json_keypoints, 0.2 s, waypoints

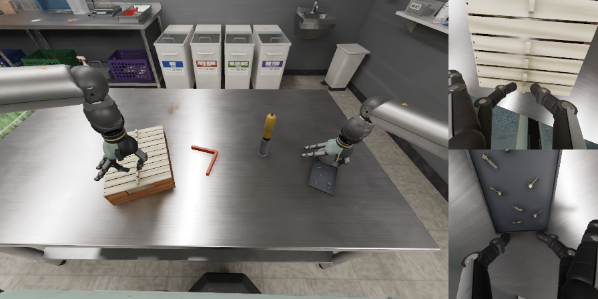R 615 -442 21, 17 -8 -98, 45 89 1, 45, tips 0 -32 145, 23 103 129, 0 31 146, -23 100 131. L 485 329 134, -2 7 -100, 35 -94 -7, 22, tips 0 21 145, 23 -101 131, 0 -19 146, -23 -101 131. Base. Camera 134 1 635, 66 1 -75, 2 -100 0
{"right": {"points": [594.4, -432.7, 139.3, 600.2, -471.2, 21.2, 629.5, -412.9, 21.7], "thumb": [0.0, -32.2, 144.8], "index": [23.0, 102.6, 129.2], "middle": [0.0, 30.7, 146.5], "ring": [-23.0, 100.5, 131.1]}, "left": {"points": [487.6, 320.4, 253.9, 492.1, 308.9, 132.7, 477.5, 348.4, 135.7], "thumb": [0.0, 21.2, 144.9], "index": [23.0, -100.6, 131.0], "middle": [0.0, -18.6, 146.5], "ring": [-23.0, -100.7, 130.9]}, "base": [0.0, 0.0, 0.000]}

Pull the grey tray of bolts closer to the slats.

{"right": {"points": [577.0, -424.5, 135.6, 580.5, -464.0, 17.4, 610.6, -403.4, 17.4], "thumb": [0.0, -32.5, 145.0], "index": [23.0, 102.1, 129.5], "middle": [0.0, 32.5, 147.0], "ring": [-23.0, 103.1, 128.5]}, "left": {"points": [487.5, 320.3, 253.9, 492.1, 308.7, 132.7, 477.4, 348.4, 135.8], "thumb": [0.0, 21.5, 144.5], "index": [23.0, -103.5, 129.0], "middle": [0.0, -18.0, 146.4], "ring": [-23.0, -102.9, 128.8]}}
